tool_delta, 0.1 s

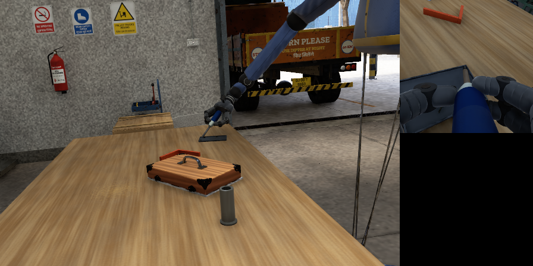R 33 387 1867, -58 54 -61, -79 -21 57, 17, tips 0 -21 157, 15 16 159, -15 22 159. Base. Camera 1222, -2 23 97, 100 8 0

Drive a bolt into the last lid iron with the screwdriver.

R489496501498509498485t500513494i500493496m500482490 B500500500
